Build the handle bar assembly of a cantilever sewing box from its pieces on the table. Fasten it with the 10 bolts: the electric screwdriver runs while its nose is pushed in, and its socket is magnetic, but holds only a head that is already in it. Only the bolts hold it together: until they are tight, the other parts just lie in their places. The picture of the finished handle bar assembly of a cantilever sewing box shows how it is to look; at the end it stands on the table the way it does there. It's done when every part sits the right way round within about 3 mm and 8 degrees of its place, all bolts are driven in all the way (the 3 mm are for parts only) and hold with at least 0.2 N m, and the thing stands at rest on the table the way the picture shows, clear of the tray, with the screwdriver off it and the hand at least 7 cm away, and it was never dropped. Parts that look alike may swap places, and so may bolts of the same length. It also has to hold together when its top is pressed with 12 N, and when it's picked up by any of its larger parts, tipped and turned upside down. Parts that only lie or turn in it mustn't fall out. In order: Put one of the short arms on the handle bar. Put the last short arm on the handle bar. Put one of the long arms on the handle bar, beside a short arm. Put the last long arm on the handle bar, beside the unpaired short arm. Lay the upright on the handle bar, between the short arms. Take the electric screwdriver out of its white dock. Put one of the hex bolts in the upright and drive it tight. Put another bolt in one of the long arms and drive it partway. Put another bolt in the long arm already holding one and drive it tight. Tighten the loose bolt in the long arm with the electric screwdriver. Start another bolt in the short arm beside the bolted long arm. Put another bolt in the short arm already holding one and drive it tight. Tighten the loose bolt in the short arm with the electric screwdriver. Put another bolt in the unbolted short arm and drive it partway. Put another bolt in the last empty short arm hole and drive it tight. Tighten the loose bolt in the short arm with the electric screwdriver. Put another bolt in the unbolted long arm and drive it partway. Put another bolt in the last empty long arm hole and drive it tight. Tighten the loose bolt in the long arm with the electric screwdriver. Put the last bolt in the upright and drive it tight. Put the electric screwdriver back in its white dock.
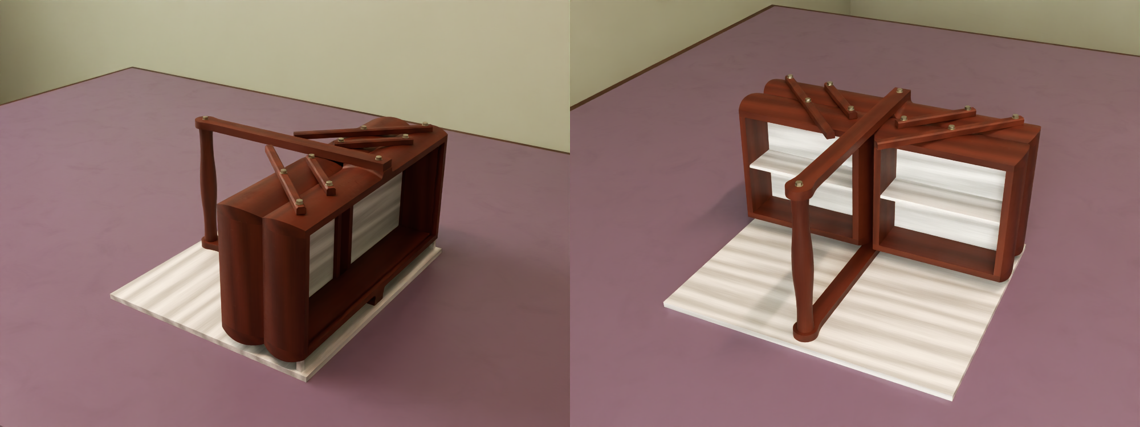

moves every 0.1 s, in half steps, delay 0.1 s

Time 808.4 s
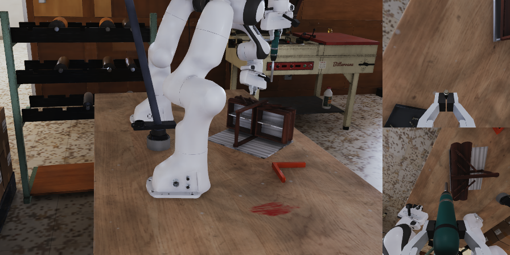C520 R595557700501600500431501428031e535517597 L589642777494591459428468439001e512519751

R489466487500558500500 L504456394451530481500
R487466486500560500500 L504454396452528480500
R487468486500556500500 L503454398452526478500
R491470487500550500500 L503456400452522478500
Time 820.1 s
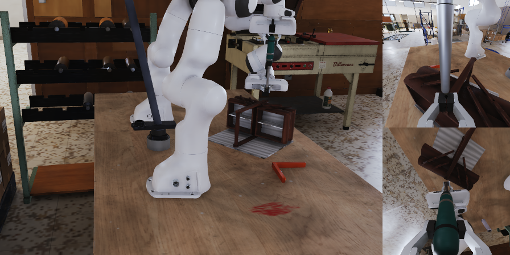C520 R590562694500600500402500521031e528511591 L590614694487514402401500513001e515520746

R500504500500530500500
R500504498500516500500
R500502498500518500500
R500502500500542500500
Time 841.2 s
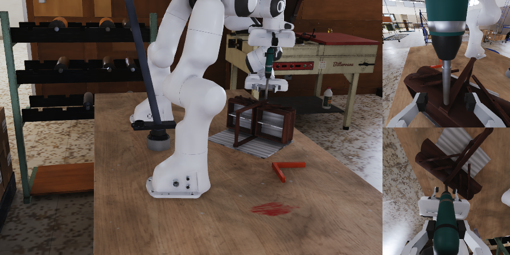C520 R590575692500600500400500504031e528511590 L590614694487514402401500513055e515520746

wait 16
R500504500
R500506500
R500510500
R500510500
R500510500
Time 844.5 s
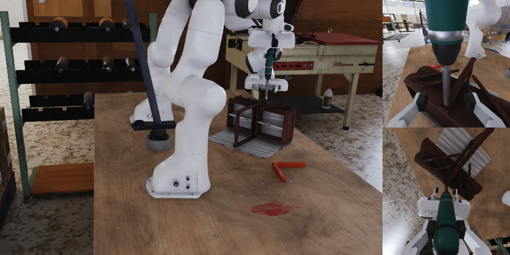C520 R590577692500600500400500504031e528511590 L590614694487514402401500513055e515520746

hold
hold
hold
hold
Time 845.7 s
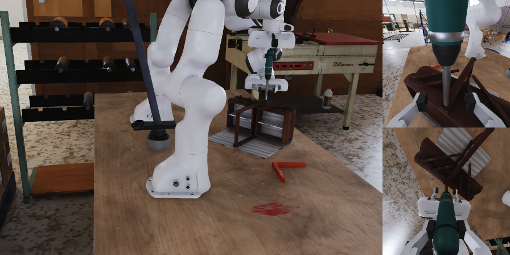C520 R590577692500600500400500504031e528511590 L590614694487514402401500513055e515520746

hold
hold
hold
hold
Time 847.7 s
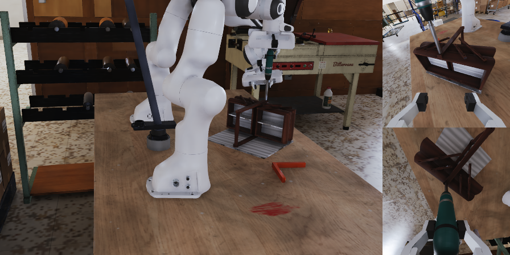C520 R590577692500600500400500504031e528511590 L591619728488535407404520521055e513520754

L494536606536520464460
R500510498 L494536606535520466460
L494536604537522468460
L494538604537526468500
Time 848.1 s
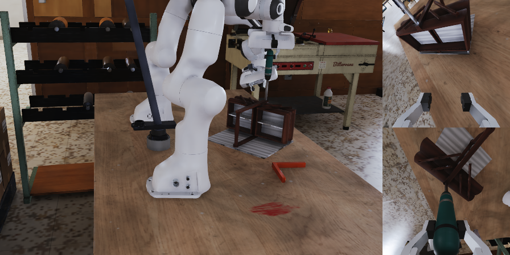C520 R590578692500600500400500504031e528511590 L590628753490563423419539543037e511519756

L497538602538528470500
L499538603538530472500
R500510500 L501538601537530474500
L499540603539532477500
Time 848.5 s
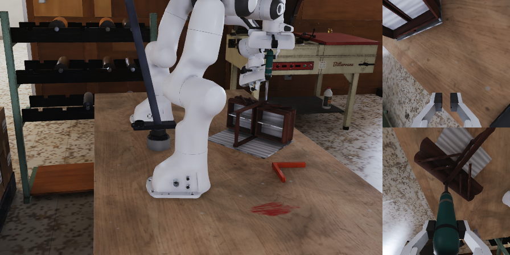C520 R590578692500600500400500504031e528511590 L589636775492582443439541568012e511519758

L499540603538534479500
R500510500 L501538603538534481500
L498540607539534485500
L498538605538534487500
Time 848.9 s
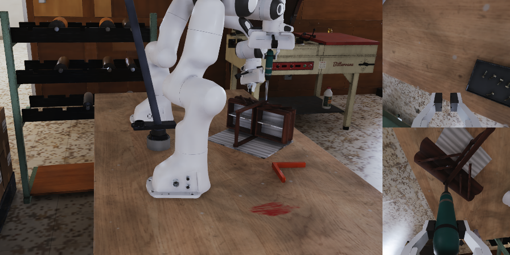C520 R590578692500600500400500504031e528511590 L589644798496595468464528589012e513522761

L496540604536532488500
L498538605531528491500
L497540592524520494500
R500512500 L499542570515512498500
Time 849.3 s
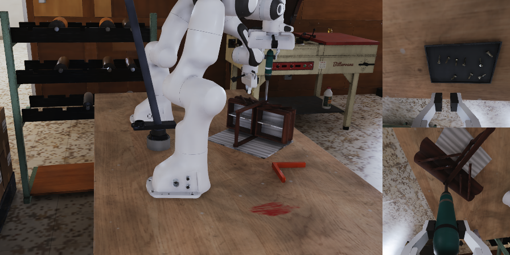C520 R590578692500600500400500504031e528511590 L588652820499600493488507599012e517528765

L500540541
L501532519
L503520505502500499500
hold
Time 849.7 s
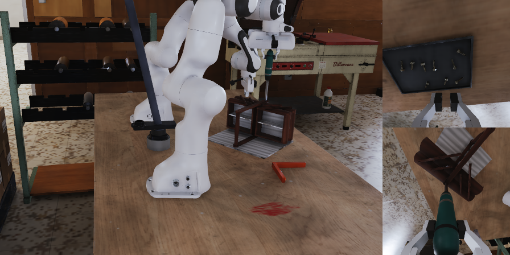C520 R590578692500600500400500504031e528511590 L588659830499600499493501600012e521534770

hold
hold
hold
hold
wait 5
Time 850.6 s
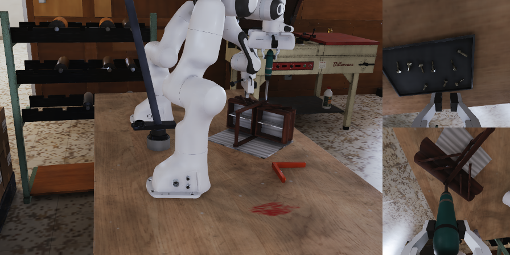C520 R590578692500600500400500504031e528511590 L588660830500600500494500600012e522535770

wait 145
L500500500500502500500
L498500500500510500500
L498498500500520500500
L496498499500536500500
L496496501500552500500
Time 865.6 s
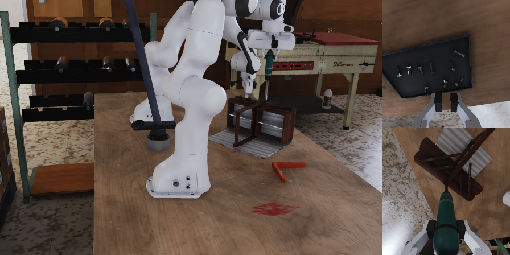C520 R590578692500600500400500504031e528511590 L588660830499600500501500600012e521535771

L493496502500560500500
L493494502498560500500
L494496500498560500500
L493498502500560500500
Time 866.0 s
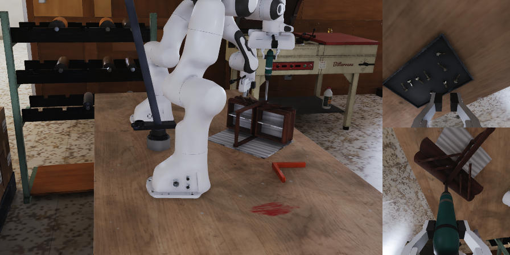C520 R590578692500600500400500504031e528511590 L586659831500600500547500588012e518533773

L494498500500560500500
L492496500500560500500
L491494502499560498500
L493496502498560500500
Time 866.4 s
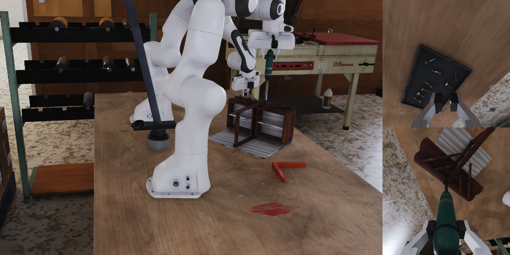C520 R590578692500600500400500504031e528511590 L585659831500600500581500559012e515532776

L493496504500560500500
L494496500500560500505
L491496504500560500500
L493496502498560500500
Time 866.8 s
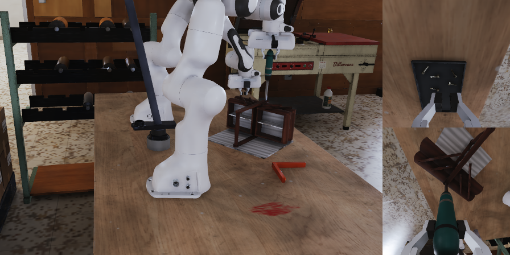C520 R590578692500600500400500504031e528511590 L583657831500600500599500517012e511531780

L493496502498560500500
L493494504500560500505
L493496502500560500505
L493496502500558500500
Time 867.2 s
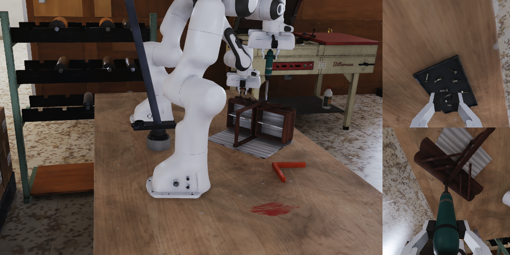C520 R590578692500600500400500504031e528511590 L582657832500600500596500471017e508531783

L493496502500560500497
L493498502500560500500
L491500502498560500500
L492506500498558500507
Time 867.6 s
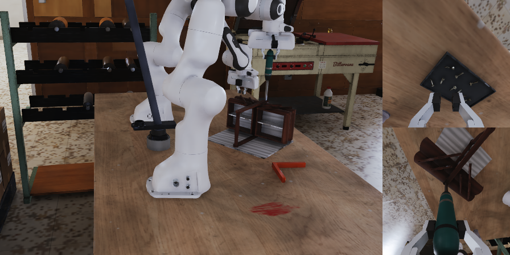C520 R590578692500600500400500504031e528511590 L581656832500600500573500432017e504530785

L493510502500554500500
L498518501500544500500
L500522502500524500500
L500522500
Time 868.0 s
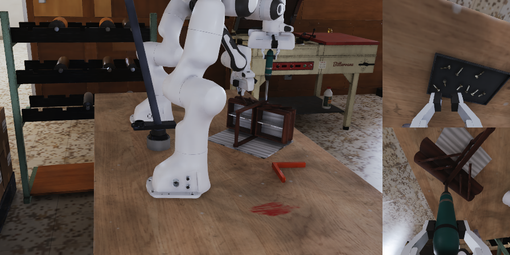C520 R590578692500600500400500504031e528511590 L580659833500600500544500410014e502532789

L500512500500500500500
hold
hold
hold
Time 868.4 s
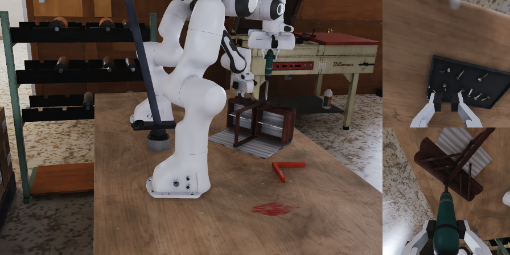C520 R590578692500600500400500504031e528511590 L580661833500600500543500410014e503534790

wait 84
R500506500 L501506502500498500500
R500498500 L500514506500494500500
R500484500 L499516506500494500500
R500472498 L499512504
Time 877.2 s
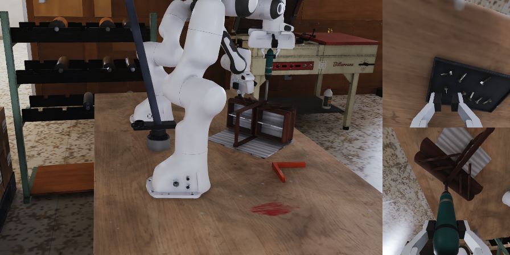C520 R590577692500600500400500504031e528511590 L580662834500600500546500411014e503534790

R500464500 L500510500
R500468500 L500510498
R500484500 L500508498
L502506500
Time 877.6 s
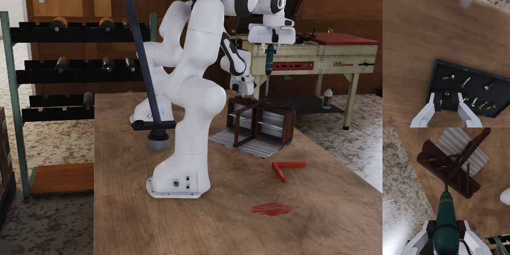C520 R590572692500600500400500504031e527511590 L580664834500600500546500411014e504536791

L500504500
L500504500
L500504500
L500506500
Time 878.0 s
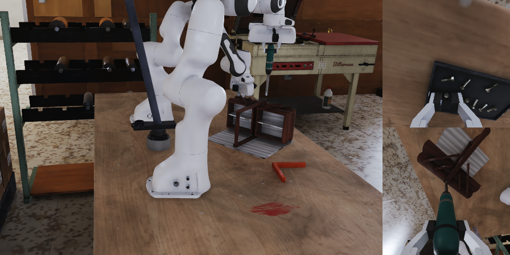C520 R590571692500600500400500504031e528511590 L580666834500600500546500411014e504537792

L500504500
L500502500
L500502500
hold
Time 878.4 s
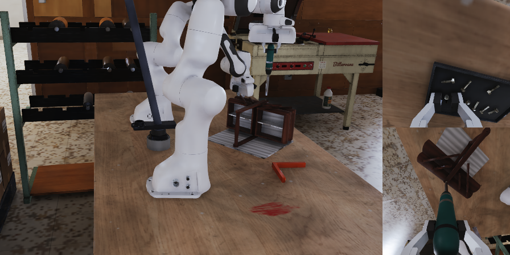C520 R590571692500600500400500504031e528511590 L580666834500600500546500411014e505537792

L500502500
hold
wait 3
Le489504512
hold
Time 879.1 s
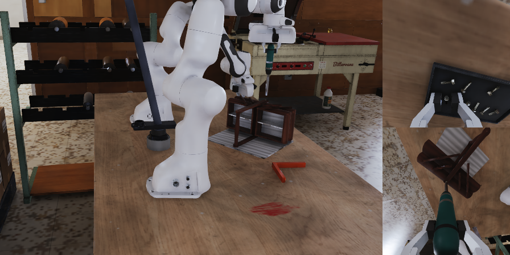C520 R590571692500600500400500504031e528511590 L580667834500600500546500411014e505537792

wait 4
L500500500
hold
L500500500500500500486
hold
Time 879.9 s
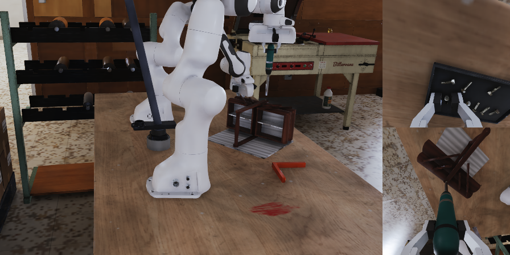C520 R590571692500600500400500504031e528511590 L580667834500600500546500411014e503538793

hold
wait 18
L500498500
L500494500
L502488500
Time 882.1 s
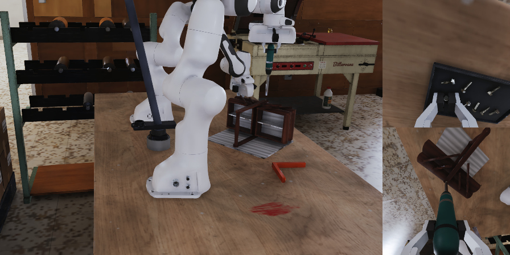C520 R590571692500600500400500504031e528511590 L580667834500600500546500411006e503538793

L509490504
L515496508
L511506505
L506510501
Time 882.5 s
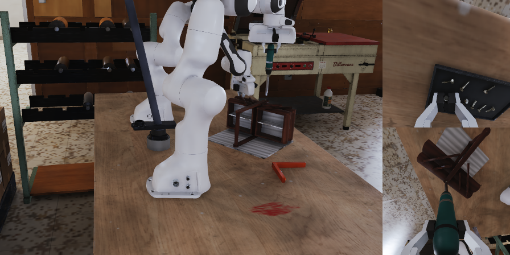C520 R590571692500600500400500504031e528511590 L581665835500600500546500411006e503538793

hold
L500504500500500500514
L500500500500500500506
hold
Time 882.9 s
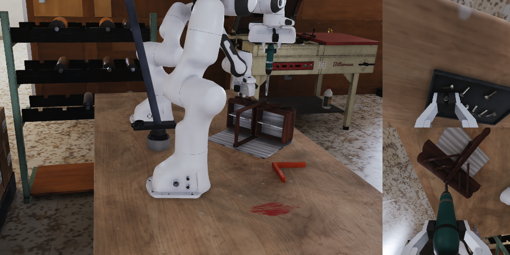C520 R590571692500600500400500504031e528511590 L582666835500600500546500411006e504539794

hold
hold
L500494500
L498486500500500500497
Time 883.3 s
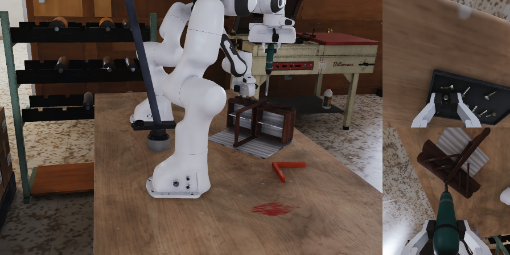C520 R590571692500600500400500504031e528511590 L582666835500600500546500411012e504539794

L492476498500500500507
L485474492
L485478492
L487488493
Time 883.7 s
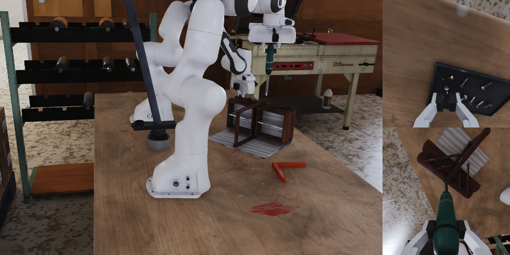C520 R590571692500600500400500504031e528511590 L581662834500600500546500411009e502536792

L493494496
hold
hold
hold
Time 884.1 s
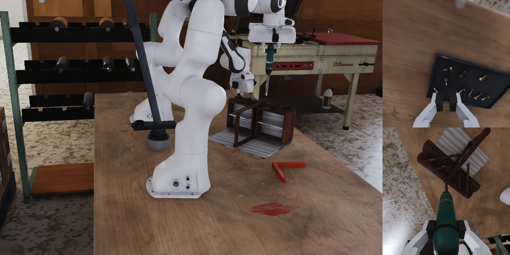C520 R590571692500600500400500504031e528511590 L579660833500600500546500411009e501534791

L500500500
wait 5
Le486506513
hold
hold
hold
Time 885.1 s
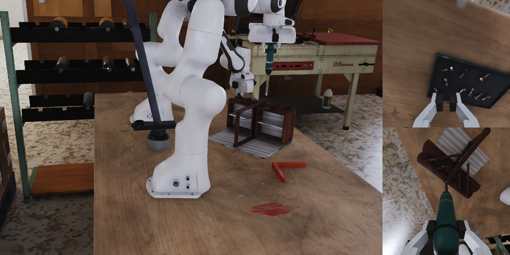C520 R590571692500600500400500504031e528511590 L579660833499600500546500411009e499534793

hold
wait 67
L500502500
L500512500
L500524500
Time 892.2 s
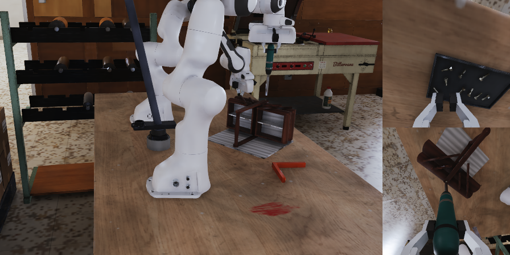C520 R590571692500600500400500504031e528511590 L579661833500600500546500411009e499534793

L500522500
L500512500
L500506500
L500506498
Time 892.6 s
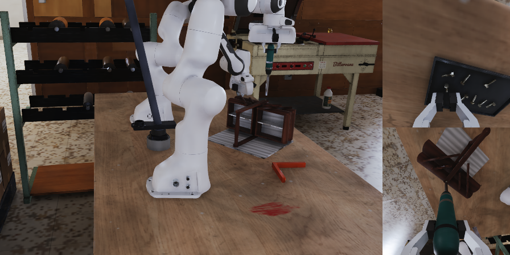C520 R590571692500600500400500504031e528511590 L579664833499600500546500411009e500537794

L500506500
L500504500
L500504500
L500504500
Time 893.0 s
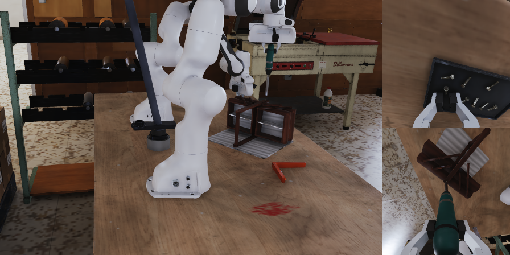C520 R590571692500600500400500504031e528511590 L579666833499600500546500411009e501537795

hold
L500504502
L500502500
hold
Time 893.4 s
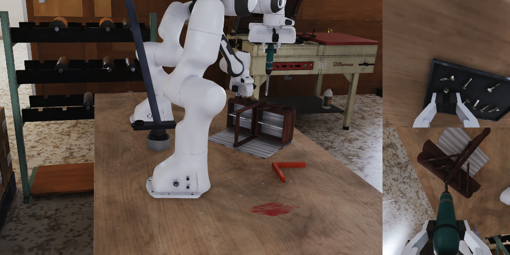C520 R590571692500600500400500504031e528511590 L579666833500600500546500411009e501538795

L500500500
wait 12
L500500500500498500503
L500500500500498500503
L500500500500500500497
